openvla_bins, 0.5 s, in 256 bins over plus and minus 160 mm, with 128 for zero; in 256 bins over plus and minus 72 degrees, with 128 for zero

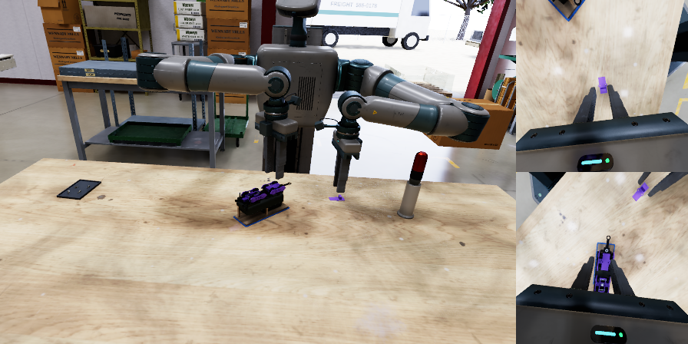R 48 -2 946, 0 89 46, 60 37 -71, 38. L 258 44 1024, -3 90 43, -5 -43 90, 29. Base. Camera 527, 4 -90 -44

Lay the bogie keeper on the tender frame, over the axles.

40 122 137 129 165 148 63 127 132 130 128 128 128 57 128 128 128
